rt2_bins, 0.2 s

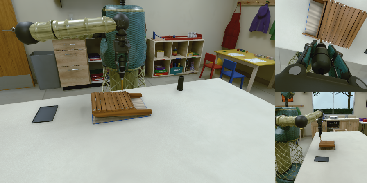R 552 -10 220, 0 -1 -100, 18 -98 1, 35. Base. Camera 1463 4 517, -89 8 -45, 8 100 2

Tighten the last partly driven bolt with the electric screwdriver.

0 127 135 125 128 128 128 197 128 128 128
